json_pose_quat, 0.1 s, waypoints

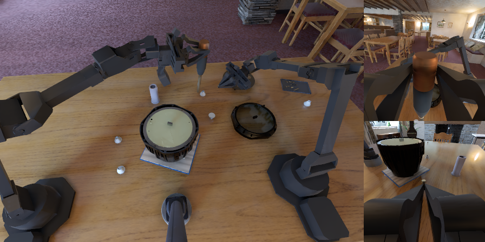R 455 -239 144, -32 88 -34, 93 36 7, 2. L 364 -122 381, 12 -99 -9, -99 -12 1, 31. Head -6 54. Camera -87 -8 659, 58 -6 -81, -11 -99 0
{"right": {"position": [0.455, -0.239, 0.144], "rotation": [0.457, -0.447, -0.686, -0.347], "gripper": 0.002}, "left": {"position": [0.364, -0.122, 0.381], "rotation": [0.451, 0.555, -0.488, 0.501], "gripper": 0.031}, "head": [-0.106, 0.945]}

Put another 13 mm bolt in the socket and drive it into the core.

{"right": {"position": [0.433, -0.204, 0.144], "rotation": [0.500, -0.426, -0.657, -0.370], "gripper": 0.000}, "left": {"position": [0.364, -0.122, 0.382], "rotation": [0.452, 0.552, -0.487, 0.504], "gripper": 0.026}}
